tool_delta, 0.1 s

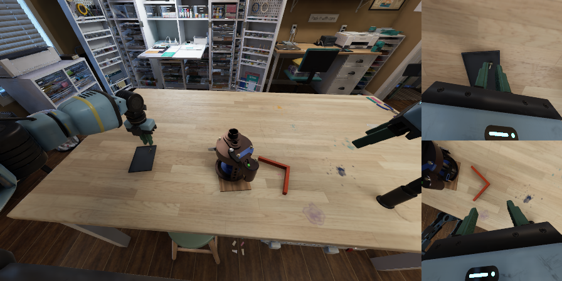R 400 247 261, -19 93 32, 86 0 51, 64. L -291 463 460, 0 100 0, 99 0 -17, 17. Base. Head 4 45. Camera 519, 0 70 71, 100 0 0

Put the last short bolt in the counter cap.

R500500500 L500500516500500499500 E500500
